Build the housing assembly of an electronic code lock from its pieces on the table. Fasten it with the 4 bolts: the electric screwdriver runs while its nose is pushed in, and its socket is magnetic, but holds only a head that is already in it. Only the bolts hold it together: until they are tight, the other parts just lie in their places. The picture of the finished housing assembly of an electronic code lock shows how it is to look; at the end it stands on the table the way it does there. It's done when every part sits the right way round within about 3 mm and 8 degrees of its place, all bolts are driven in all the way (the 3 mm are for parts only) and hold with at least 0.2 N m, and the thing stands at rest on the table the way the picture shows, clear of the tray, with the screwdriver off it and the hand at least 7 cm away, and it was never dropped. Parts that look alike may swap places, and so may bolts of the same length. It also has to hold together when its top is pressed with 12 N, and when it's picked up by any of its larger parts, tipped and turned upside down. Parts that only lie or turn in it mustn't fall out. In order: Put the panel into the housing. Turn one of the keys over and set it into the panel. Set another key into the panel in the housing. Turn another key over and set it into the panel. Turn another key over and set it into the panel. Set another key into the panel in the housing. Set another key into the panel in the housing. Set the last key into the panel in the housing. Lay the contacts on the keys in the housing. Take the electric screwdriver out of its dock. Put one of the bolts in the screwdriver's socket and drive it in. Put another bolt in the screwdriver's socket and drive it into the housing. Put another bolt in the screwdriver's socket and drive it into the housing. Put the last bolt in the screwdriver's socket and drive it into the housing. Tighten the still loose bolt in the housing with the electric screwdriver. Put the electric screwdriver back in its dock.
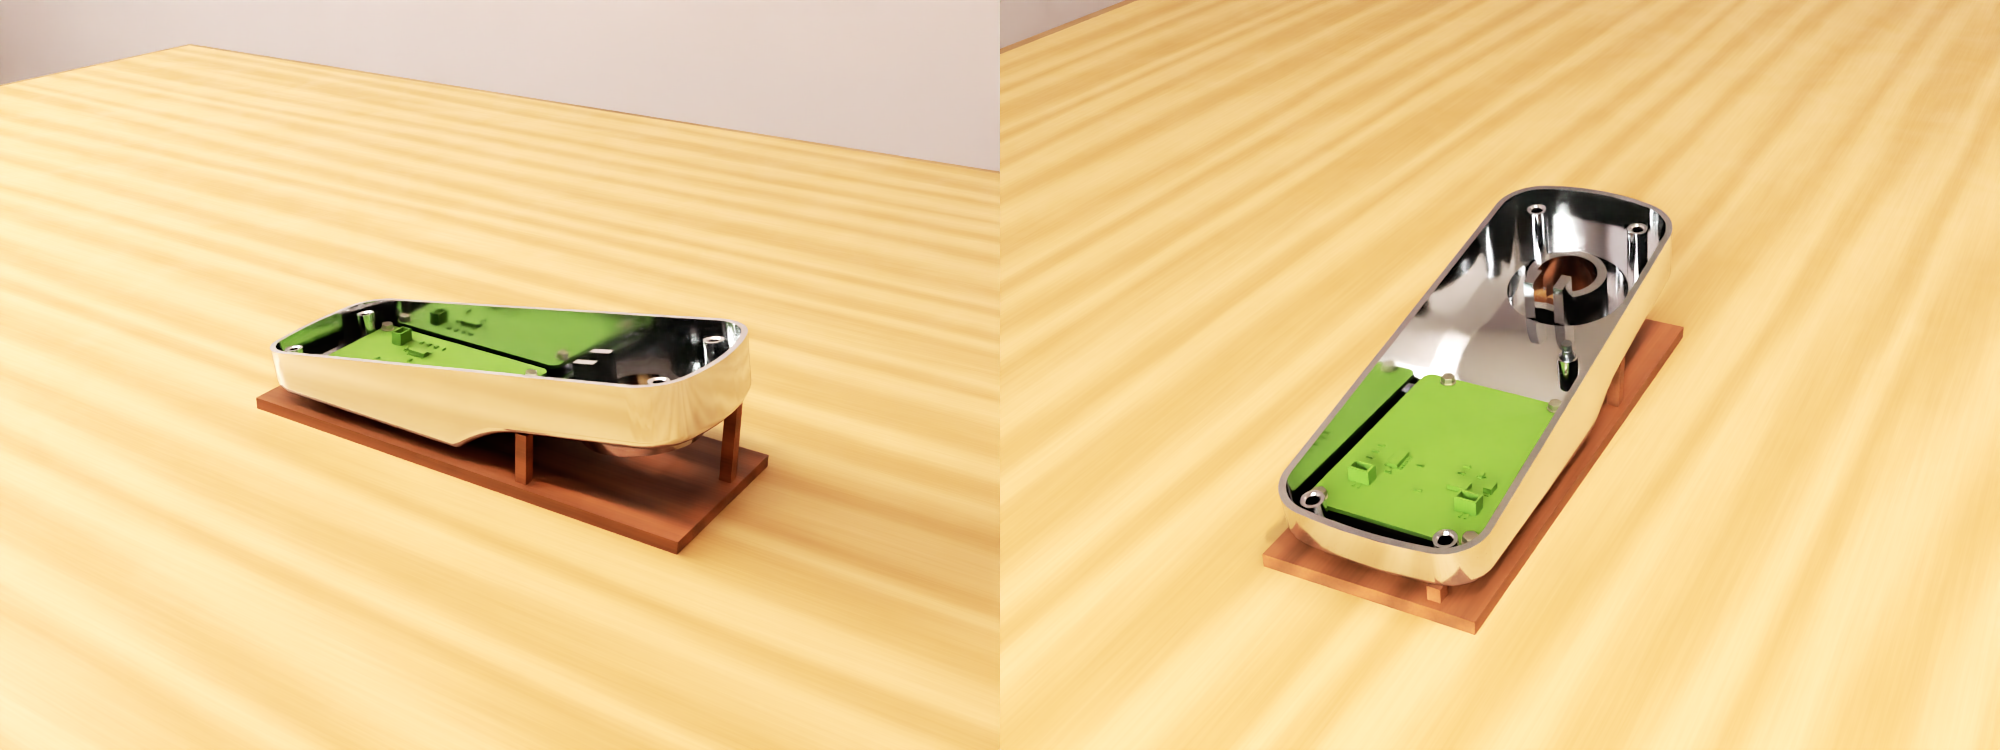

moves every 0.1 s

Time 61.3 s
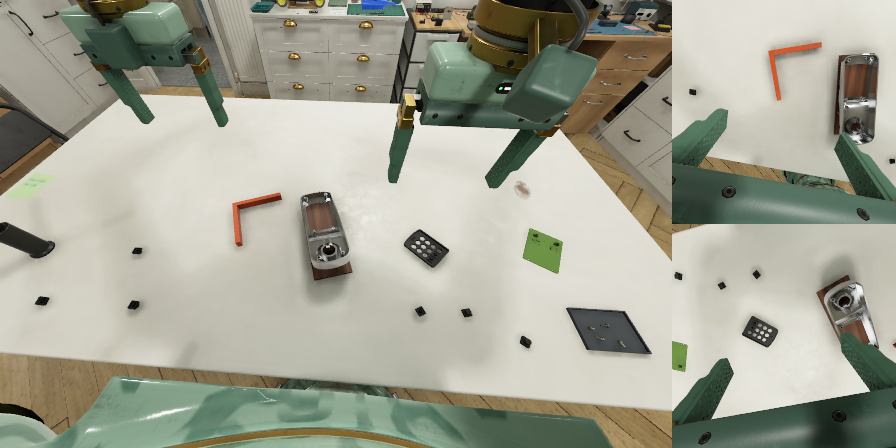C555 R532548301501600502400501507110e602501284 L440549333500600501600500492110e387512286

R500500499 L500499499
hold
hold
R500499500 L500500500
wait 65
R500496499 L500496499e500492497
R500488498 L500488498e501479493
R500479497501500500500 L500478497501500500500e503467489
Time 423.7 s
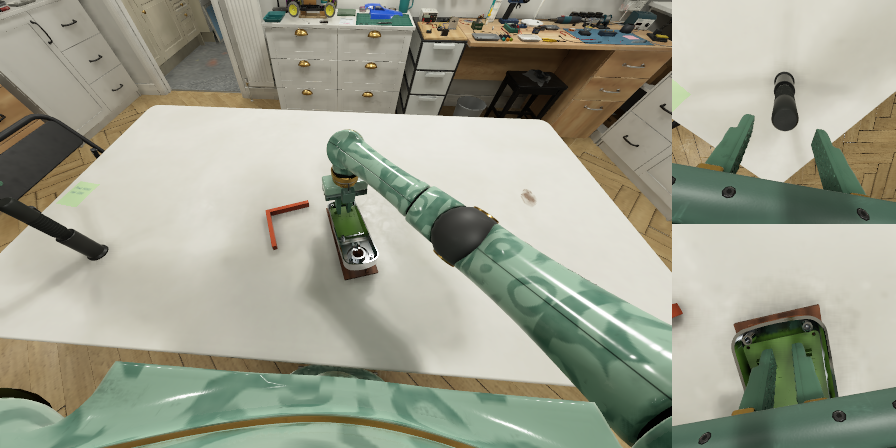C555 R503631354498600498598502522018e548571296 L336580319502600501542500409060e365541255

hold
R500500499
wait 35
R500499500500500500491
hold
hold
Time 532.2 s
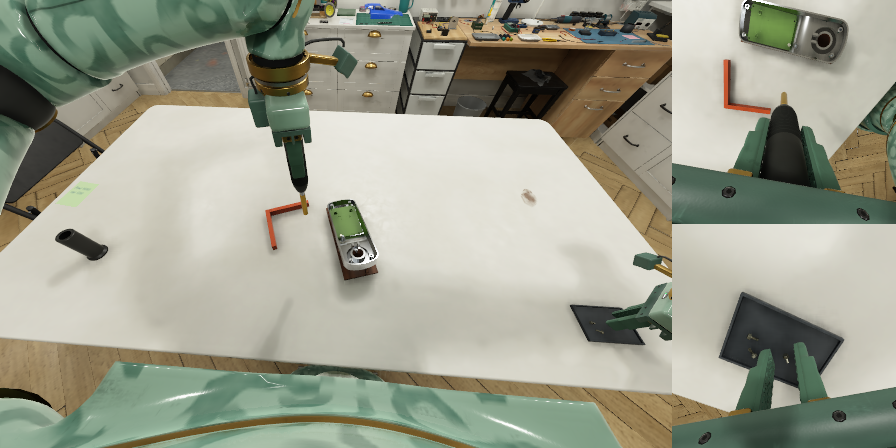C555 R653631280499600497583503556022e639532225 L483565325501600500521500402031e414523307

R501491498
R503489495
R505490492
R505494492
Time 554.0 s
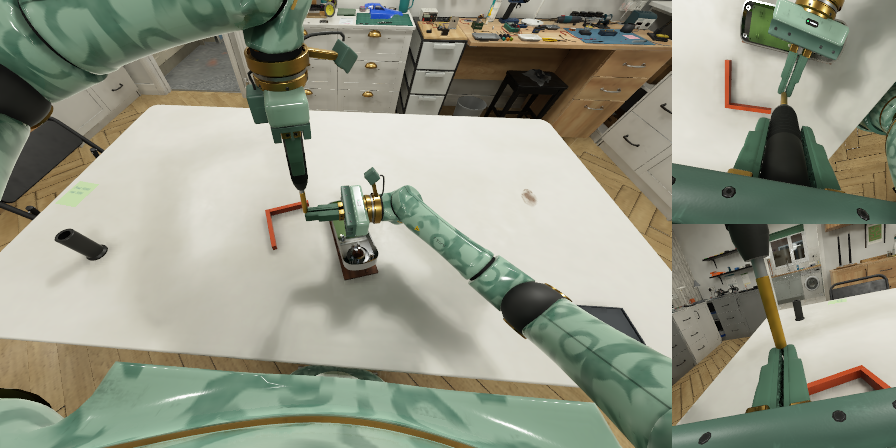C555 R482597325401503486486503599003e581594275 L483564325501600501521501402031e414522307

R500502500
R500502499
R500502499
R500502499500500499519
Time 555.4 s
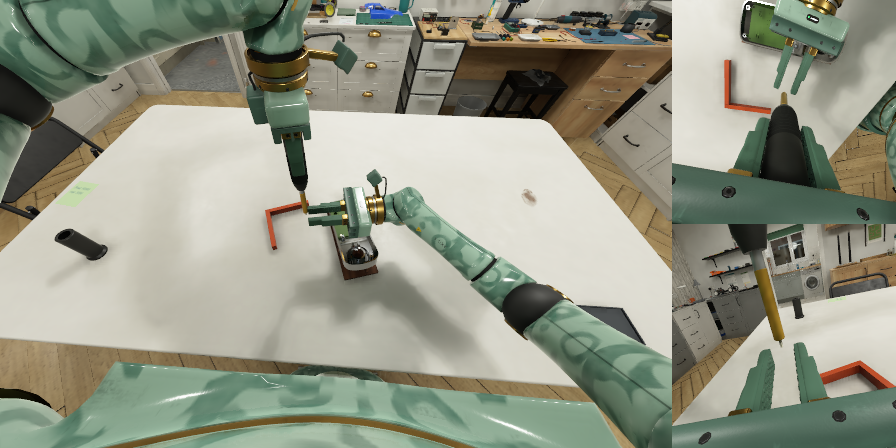C555 R484599325401504486486503599022e582594275 L483564325501600501521500402031e414523307

R511503500
R510503500
R506502500
hold
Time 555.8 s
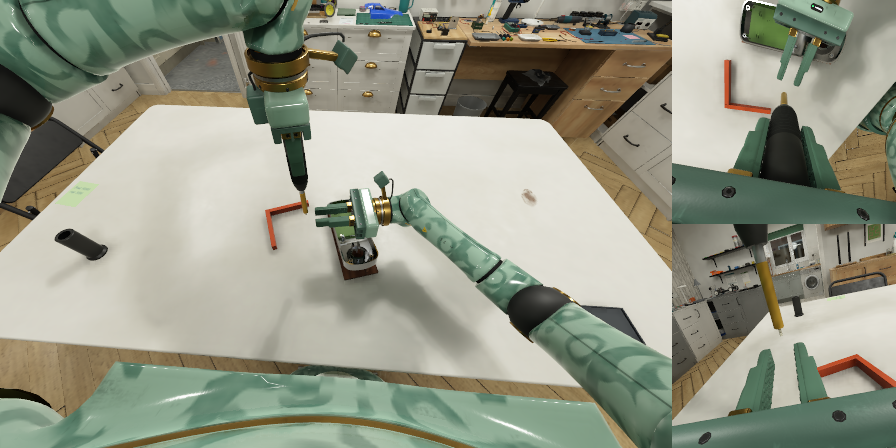C555 R487600326401504486486503599022e584594274 L483564325501600501521500402031e414523307

hold
hold
R500499500
hold
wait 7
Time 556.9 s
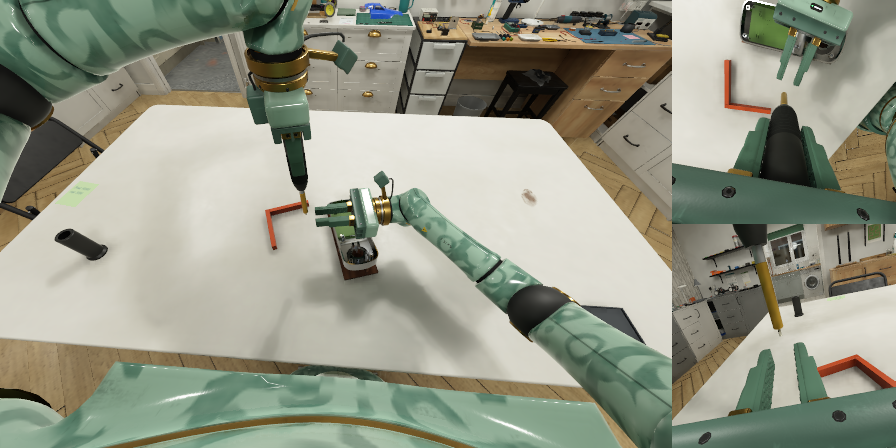C555 R487600326401504486486503599022e584594274 L483564325501600501521500402031e414523307

hold
hold
hold
hold
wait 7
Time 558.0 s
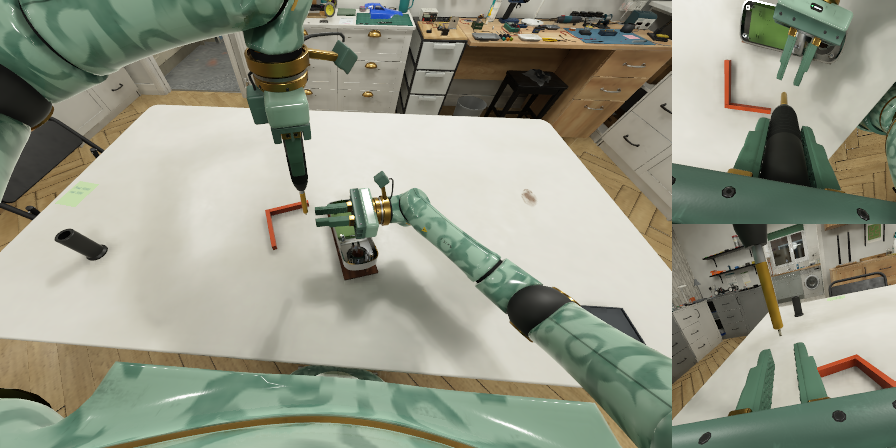C555 R487600326401504486486503599022e584594274 L483564325501600501521500402031e414523307

hold
hold
hold
hold
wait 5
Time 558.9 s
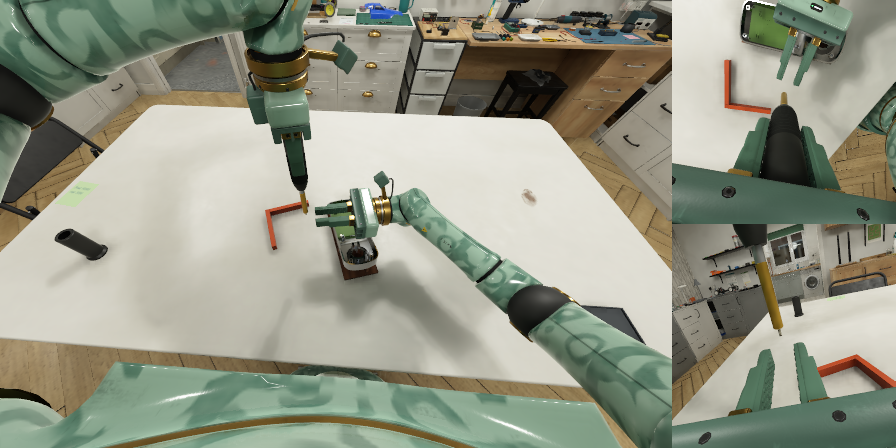C555 R487600326401504486486503599022e584594274 L483564325501600501521500402031e414523307

hold
hold
hold
hold
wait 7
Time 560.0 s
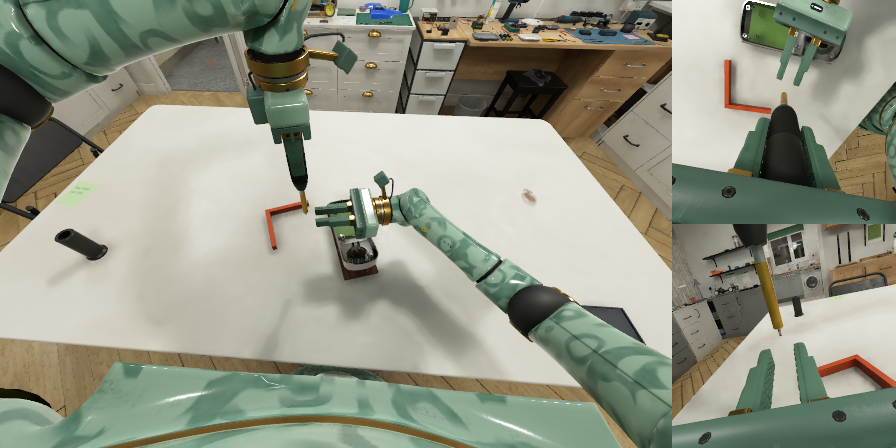C555 R487600326401504486486503599022e584594274 L483564325501600501521500402031e414523307

hold
hold
hold
hold
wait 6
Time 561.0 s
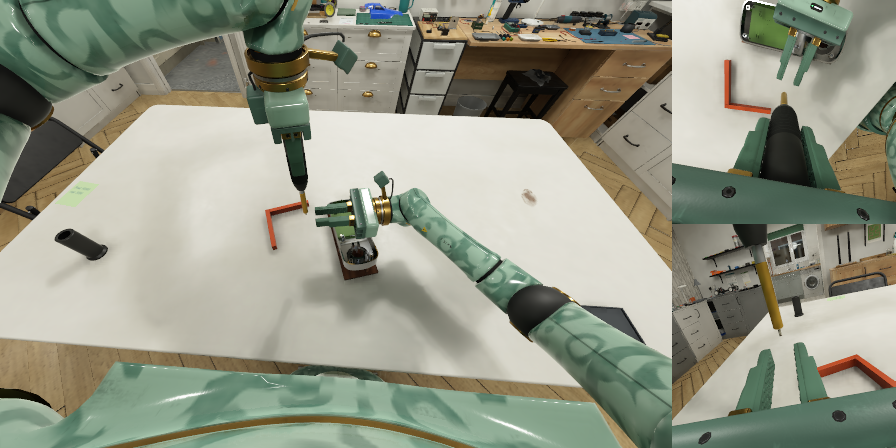C555 R487600326401504486486503599022e584594274 L483564325501600501521500402031e414523307

hold
hold
hold
hold
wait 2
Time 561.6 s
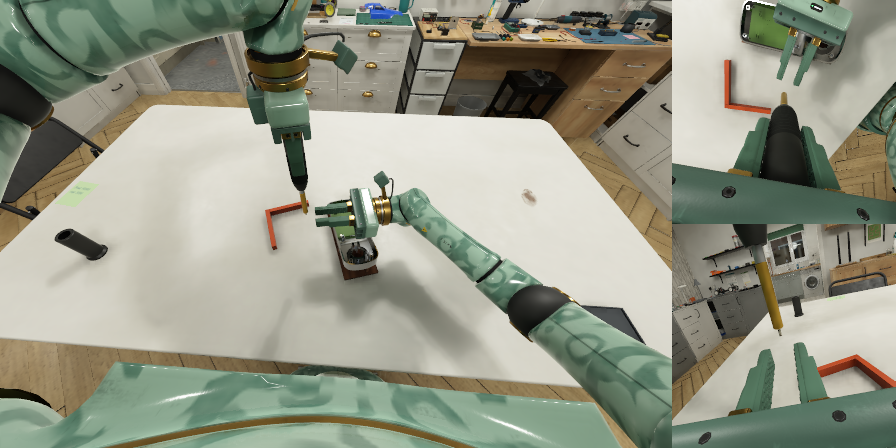C555 R487600326401504486486503599022e584594274 L483564325501600501521500402031e414523307

hold
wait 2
R503500498 L501499501
R510500496502500499500 L505499504
R520500492504500497500 L511501511
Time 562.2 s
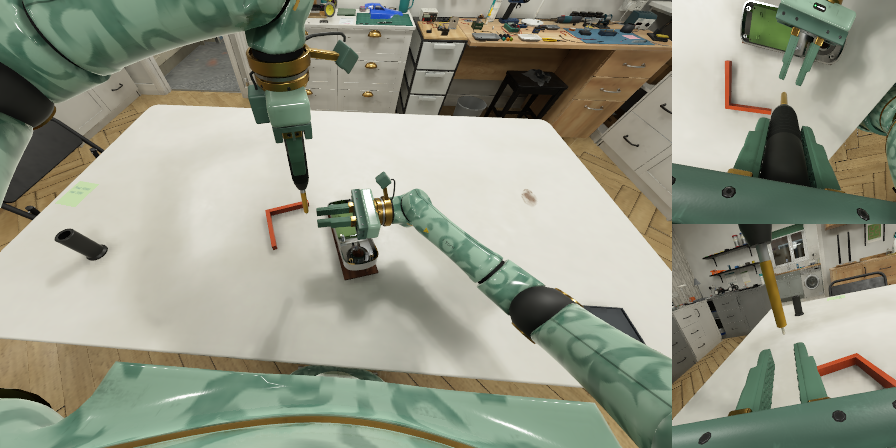C555 R489600325401504486486502599022e585594273 L484564326501600501521500402031e415523308

R534501487506500494500 L519504520
R544503484508499491500 L525508529
R549504482509498490500 L531511536
R550504481511498489500 L533515539
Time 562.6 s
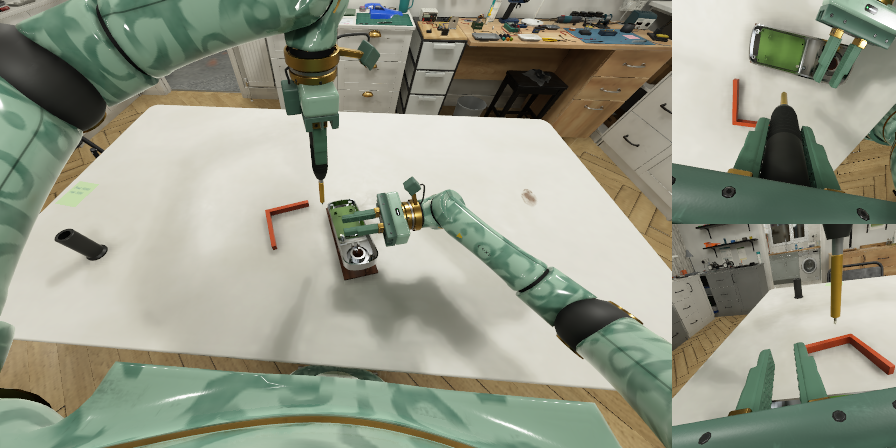C555 R505601320402517487486493599022e600590267 L493567338501600500521500402031e427526311

R550504481512497488500 L534518540
R550504481512496487500 L533522538
R550504480512496487500 L531527535
R551504480512495486500 L526531528
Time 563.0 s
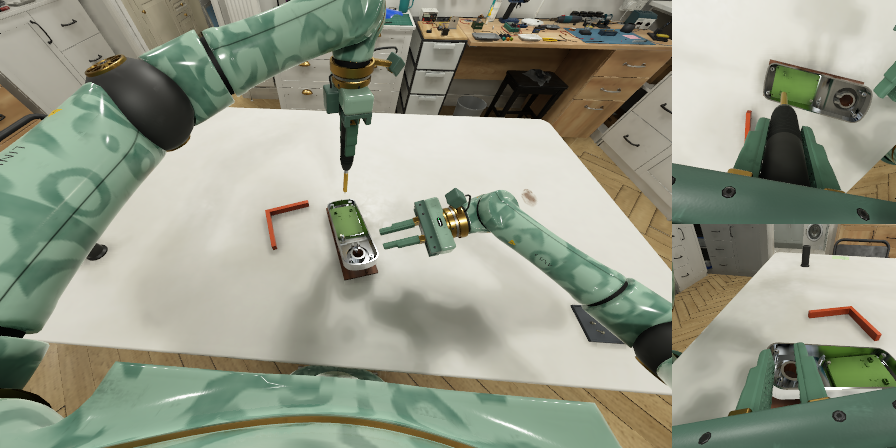C555 R526603312407536489480478595022e617581257 L506577354501600499521499402031e448533312

R551505479512494485500 L517529517
R551505480513493485500 L508524509
R551506481513492485500 L502516504
R551506482512492484500 L501509501
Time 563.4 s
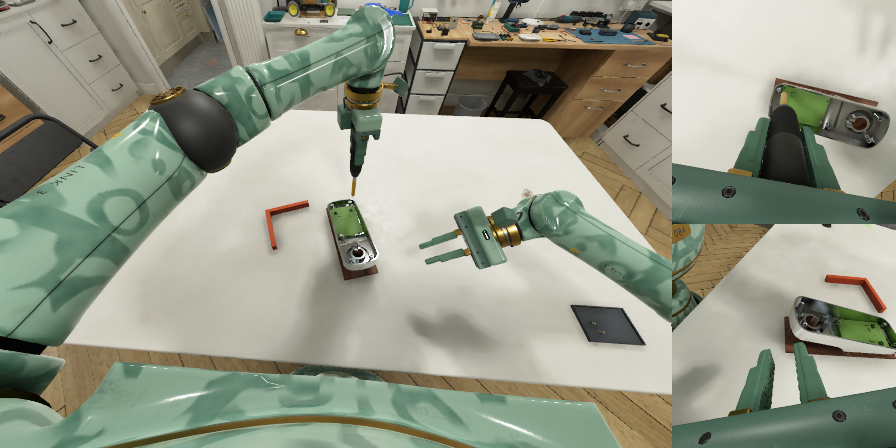C555 R547606304418557490466467588022e629568248 L511588359501600500521500402031e457539311

R552505481512491484500 L500505500
R553505479512490484500 L500502500
R553506480511490483500
R553507480510489483500 L500499499
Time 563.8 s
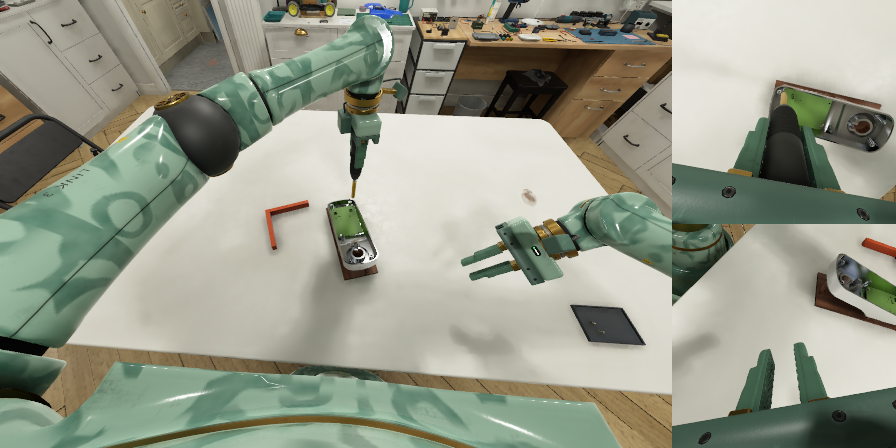C555 R569608297435575492447462576022e636553238 L511590360501600501521500402031e457540311

R554506481510489483500
R554506481509488484500
R554505481508488484500
R554506482507488484500
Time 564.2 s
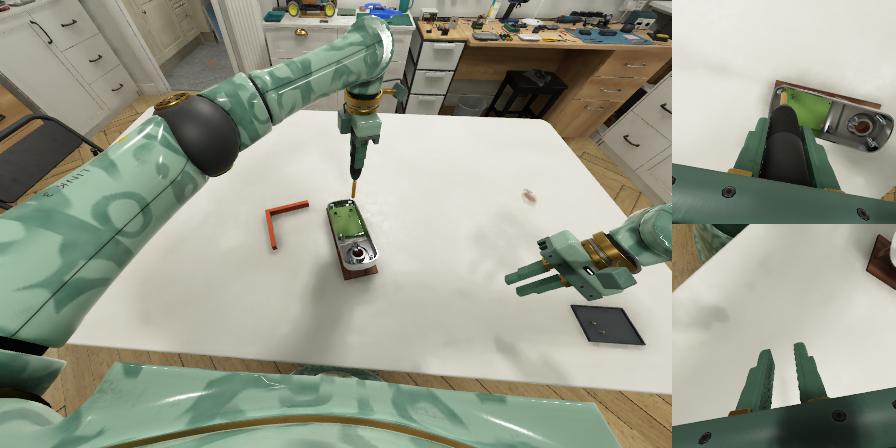C555 R592611290454589495428467561022e639536230 L511590360501600501521501402031e457540311

R554506482507489484500
R554507481506489485500
R554507481505489485500
R553509481504489485500
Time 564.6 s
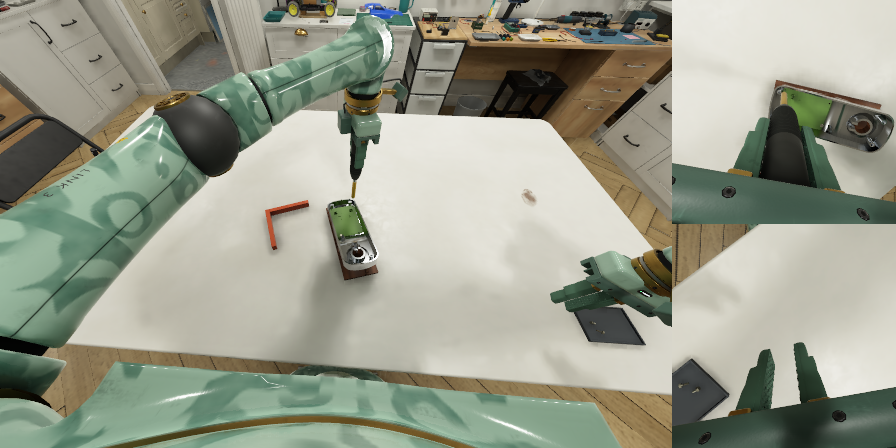C555 R615615283475597498413479545022e638522225 L511590360501600501521500402031e457540311

R551510482503489486500
R550511482502490487500
R549513482502491489500
R543516483502493490500
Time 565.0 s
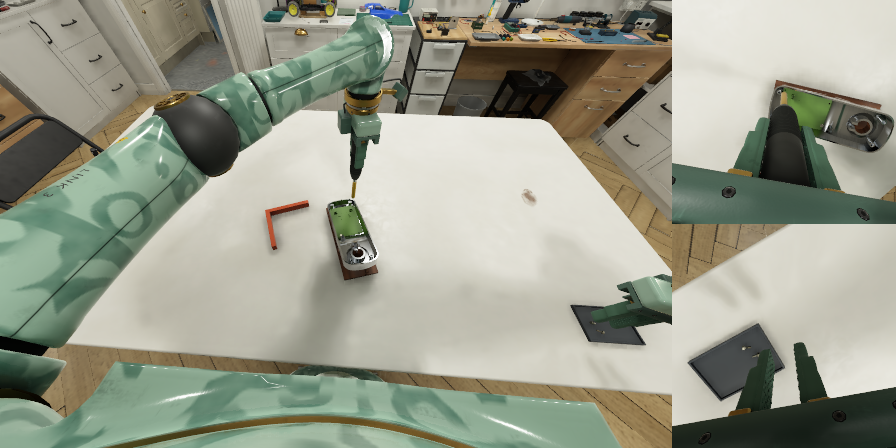C555 R636620275493600499405493531022e637517223 L511590359501600501521500402031e457540311

R531516487501495492500
R518515492501497495500
R508512497501498497500
R503508499500499498500
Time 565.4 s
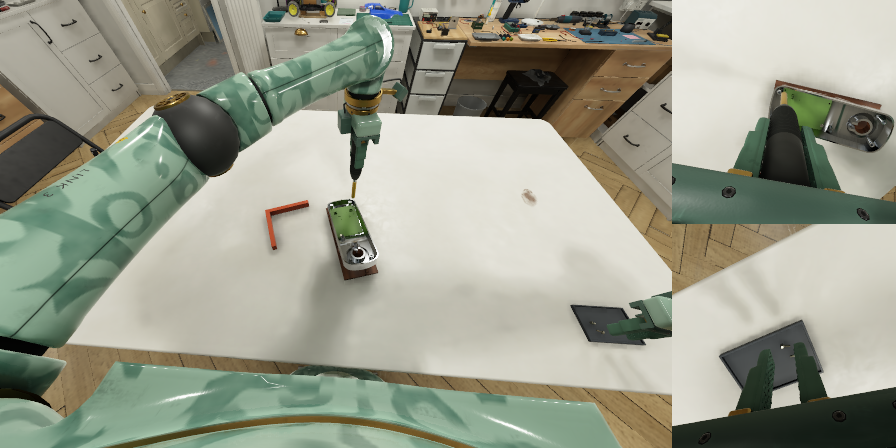C555 R646626272501600501403500525022e637519223 L511590359501600501521501402031e457540311

R500505500
R500503500
hold
R499500500
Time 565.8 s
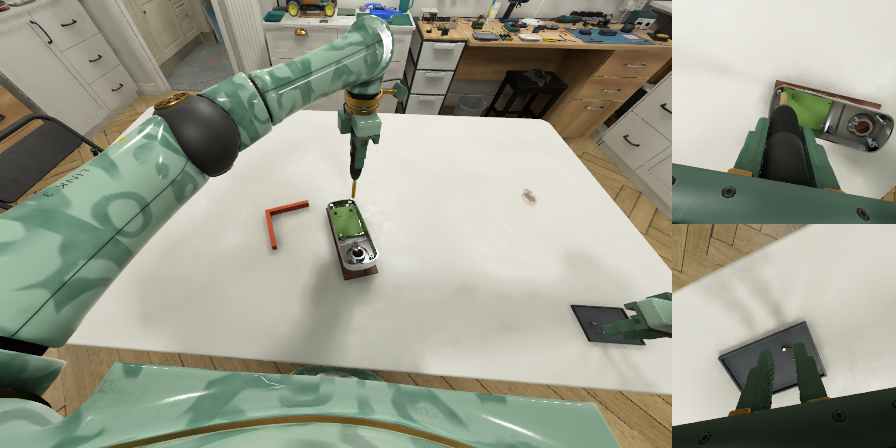C555 R646628272501600500403501525022e637520223 L511590359501600501521501402031e457540311

hold
hold
hold
hold
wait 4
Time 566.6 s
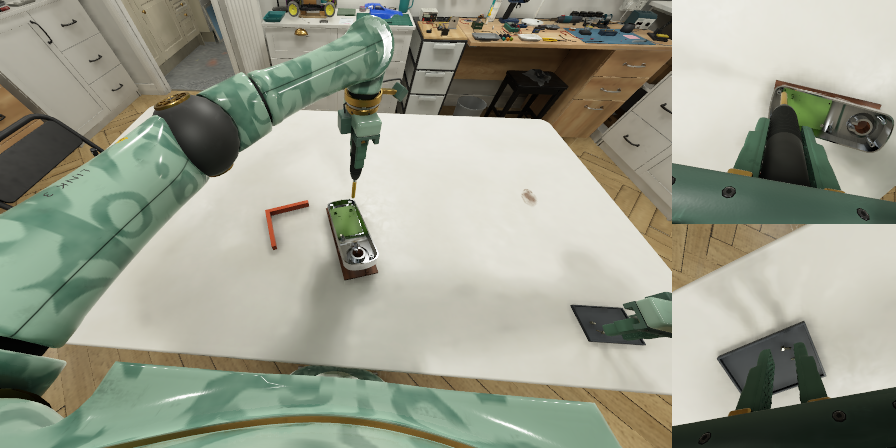C555 R646628272501600501403501525022e637520224 L511590359501600501521501402031e457540311

hold
hold
hold
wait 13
L500499499
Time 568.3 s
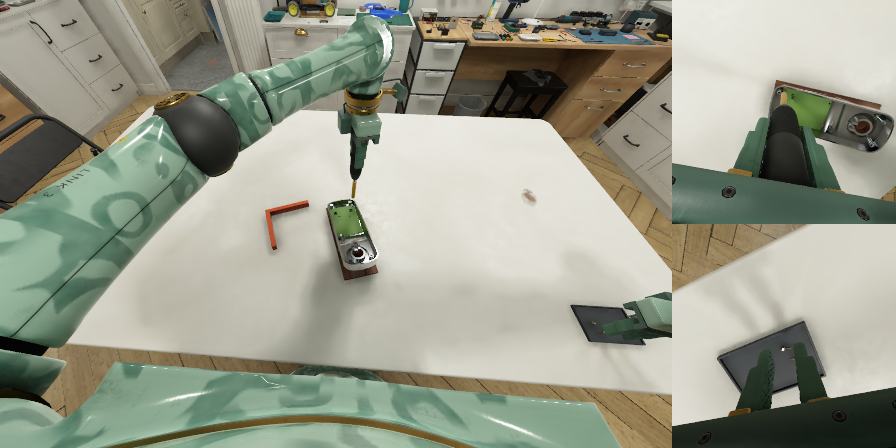C555 R646628272501600501403501525022e637520224 L511590359501600501521501402031e457540311

L500500498
L500502497
L500504498
L500504499
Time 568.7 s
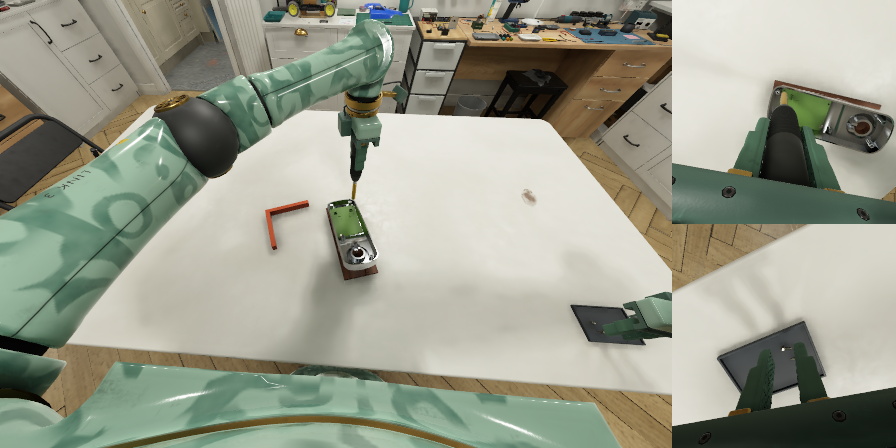C555 R646628272501600501403501525022e637520224 L511591359501600501521501402031e457541311

L500504499
L500504499
L500504500
L500504500
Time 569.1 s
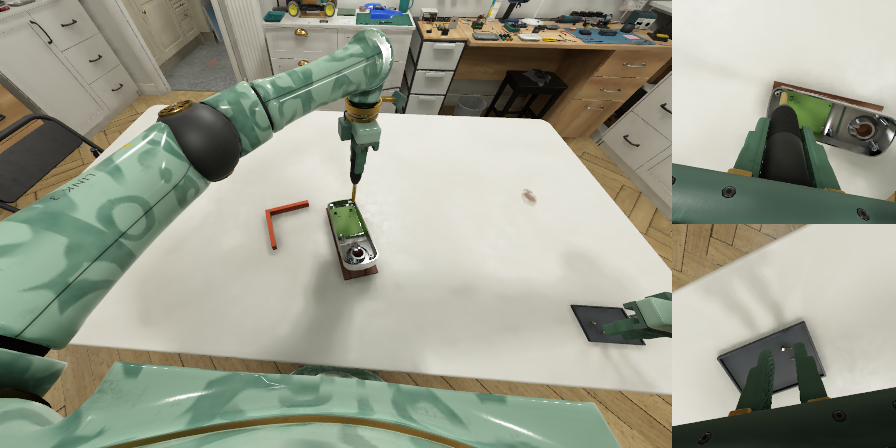C555 R646628272501600501403501525022e637520224 L512593359501600501521501402031e457542310

L500505500
L500505499
L499503499
L499501499
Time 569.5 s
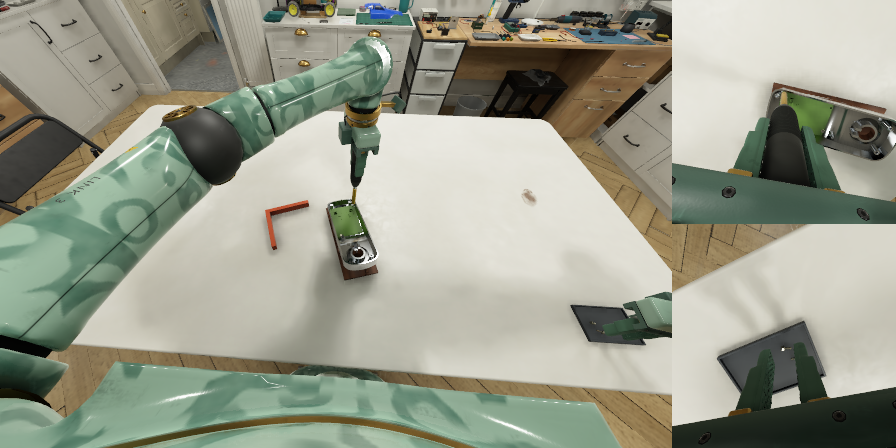C555 R646628272501600501403501525022e637520224 L512596359501600501521501402031e457544310

L499500500
L499500500
L500500500
L500500499
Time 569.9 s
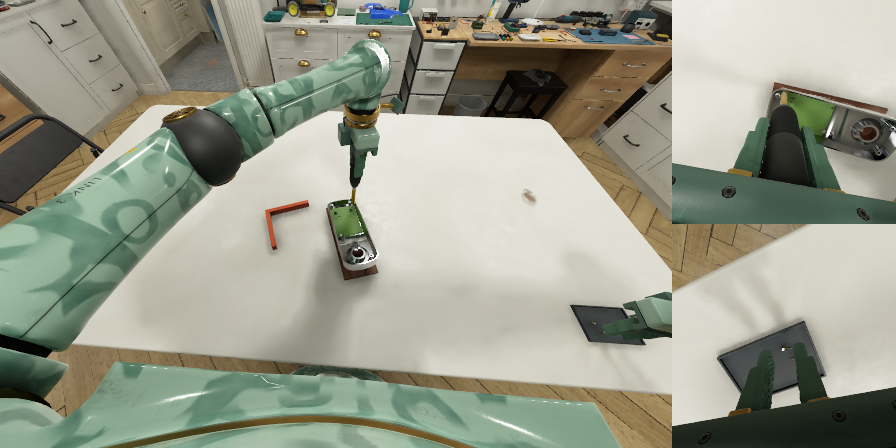C555 R646628272501600501403501525022e637520224 L511596359501600501521501402031e457544310

L500500499
L499500499
hold
L499499500
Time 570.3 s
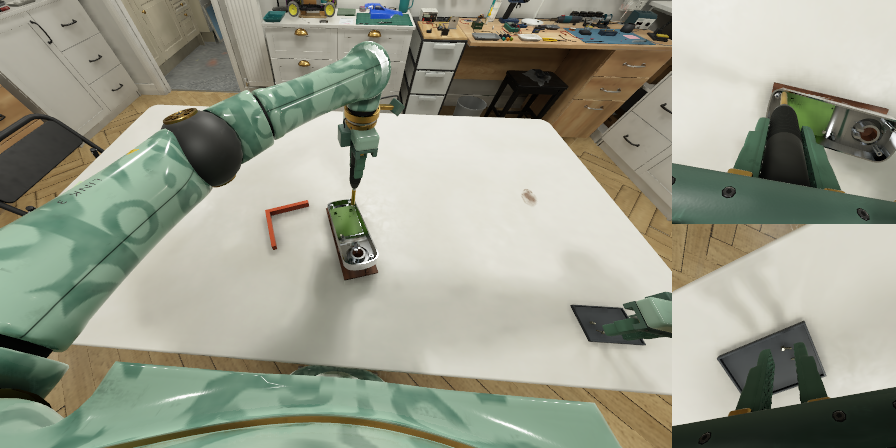C555 R646628272501600501403501525022e637520224 L511597359501600501521501402031e457544310

L499500500
hold
L499500499
hold
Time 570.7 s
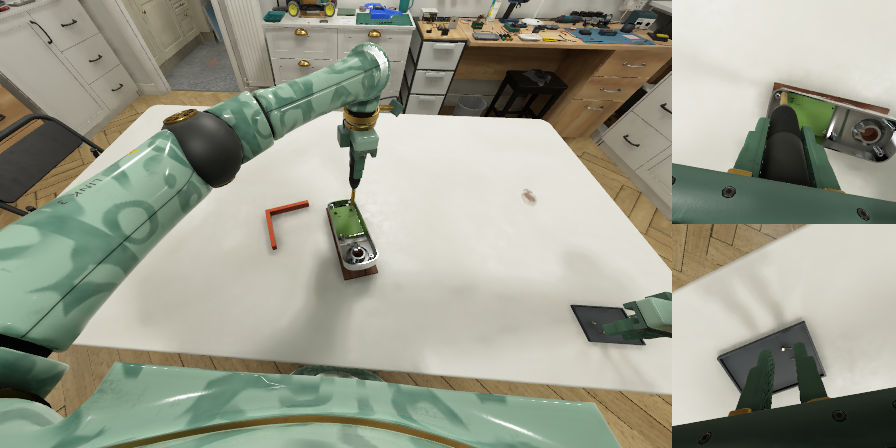C555 R646628272501600501403501525022e637520224 L511598359501600501521500402031e456545310

hold
L501499500
L501500500
L500500499
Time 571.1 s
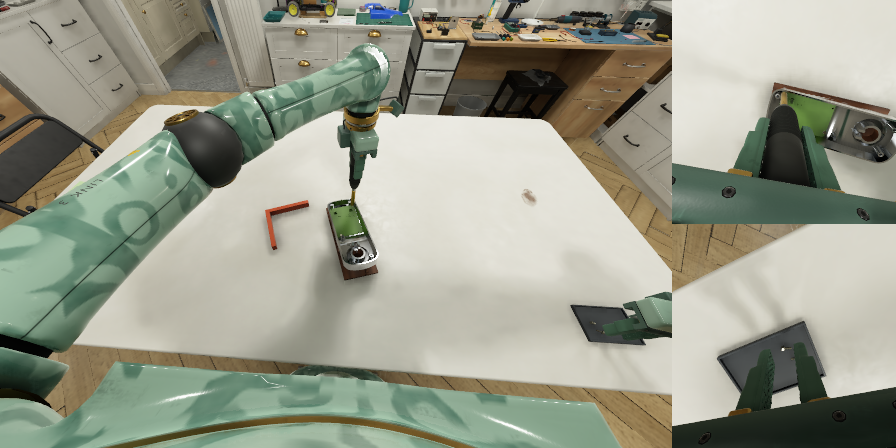C555 R646628272501600501403501525022e637520224 L511598359501600501521500402031e457545310

L499500499
hold
L500500500
hold
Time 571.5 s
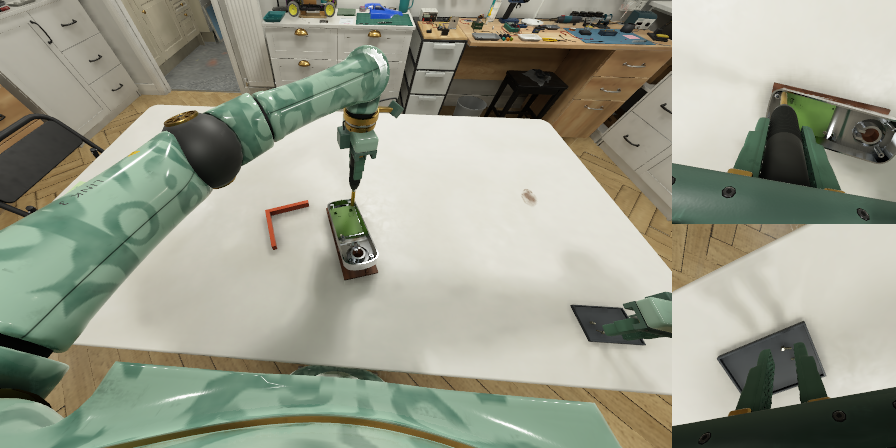C555 R646628272501600501403501525022e637520224 L511598359501600500521500402031e457545310

hold
hold
hold
hold
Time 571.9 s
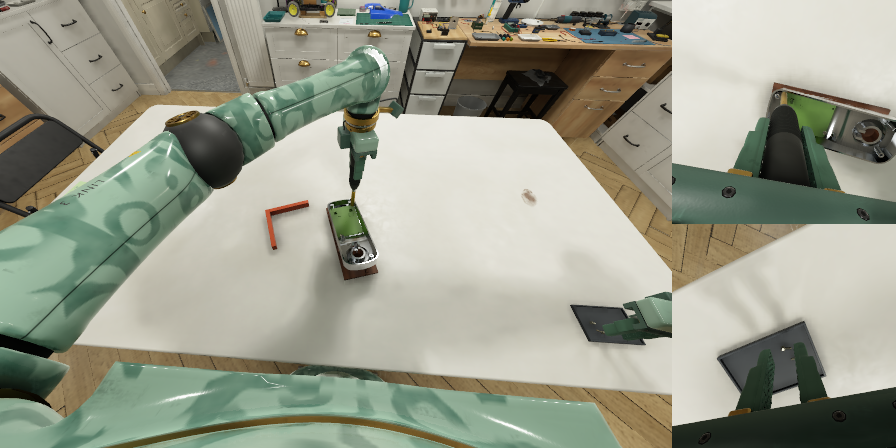C555 R646628272501600501403501525022e637520224 L511598359501600501521500402031e457545310

hold
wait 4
L500501499
L499503499
L499504499
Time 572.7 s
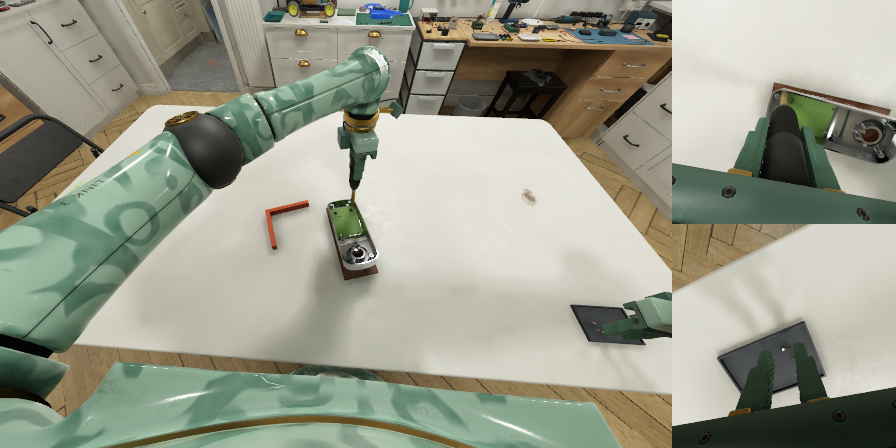C555 R646628272501600501403501525022e637521224 L511599359501600501521501402031e456545310

L499504500
L500504500
hold
L500503500
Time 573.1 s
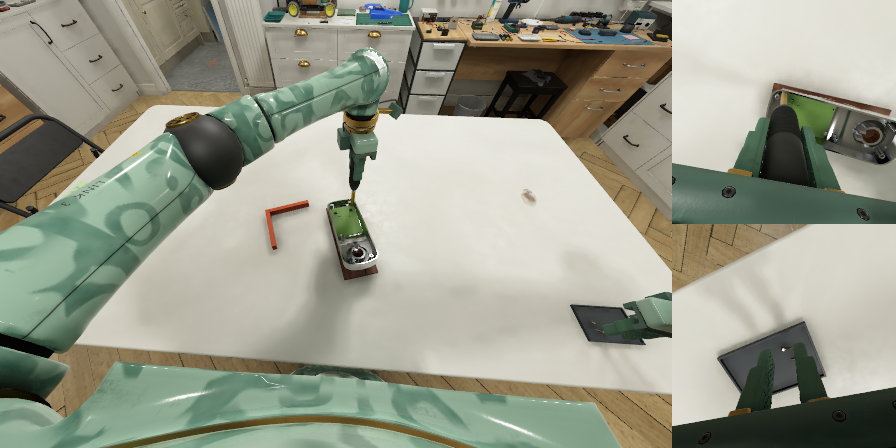C555 R646628272501600501403501525022e637521224 L511599359501600501521500402031e457546310

hold
L500503500
hold
L500504500
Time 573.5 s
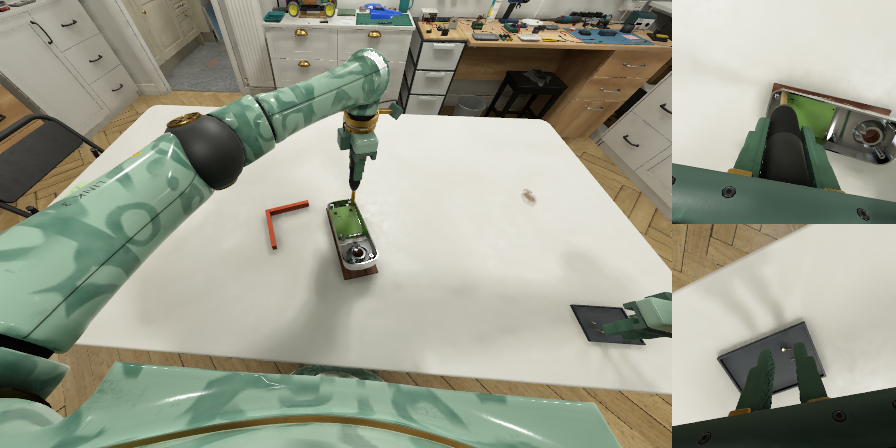C555 R646628272501600501403501525022e637521224 L511599359501600501521500402031e457545310

hold
hold
hold
hold
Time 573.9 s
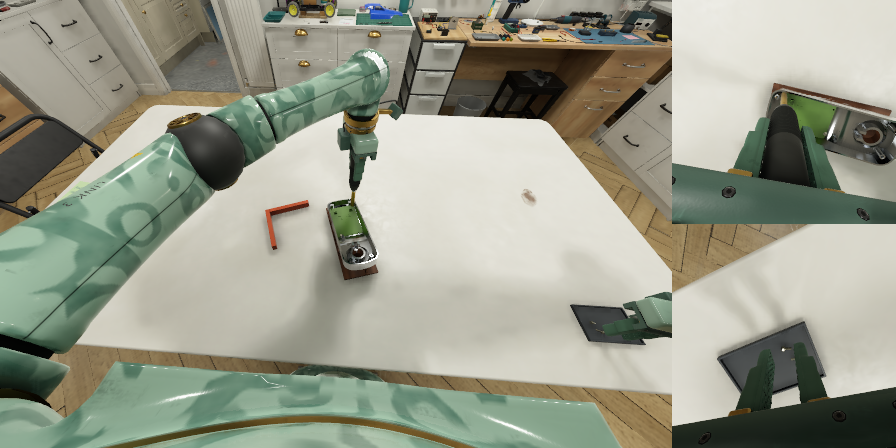C555 R646628272501600501403501525022e637521224 L511599359501600501521500402031e457546310

hold
hold
L500504500
hold
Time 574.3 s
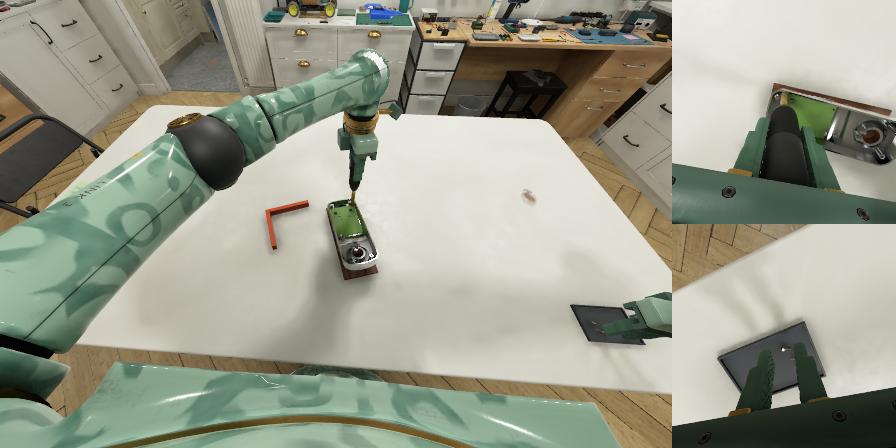C555 R646628272501600501403501525022e637521224 L511599359501600501521500402031e457546310

hold
hold
hold
hold
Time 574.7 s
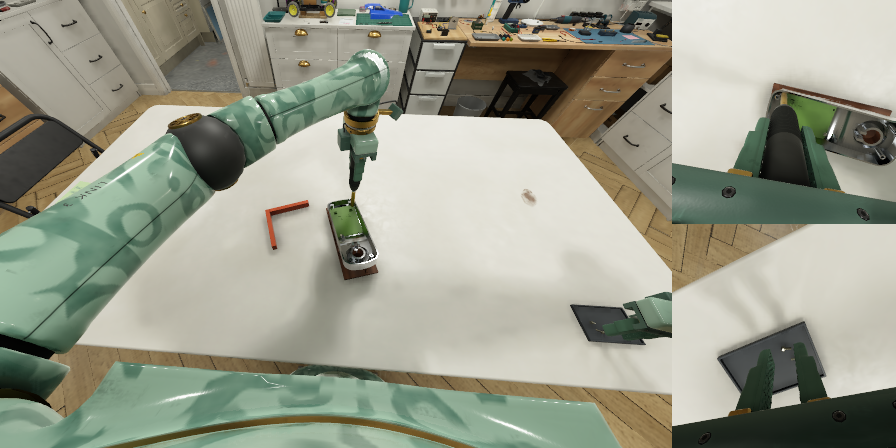C555 R646628272501600501403501525022e637521224 L511600359501600500521500402031e457546310

L499503500
hold
hold
hold
